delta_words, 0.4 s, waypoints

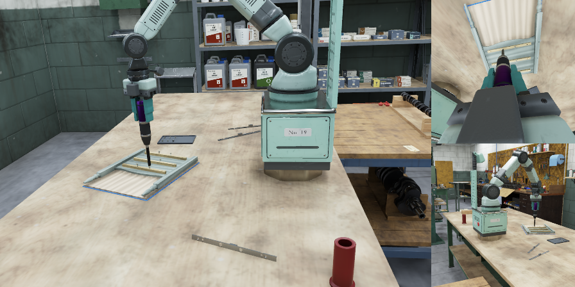R -244 322 1200, 1 100 0, -89 1 46, 34. Camera 1284, -2 33 94, 100 5 0

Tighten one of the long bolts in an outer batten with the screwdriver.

R down 3 near 1 tipleft 1 close 10
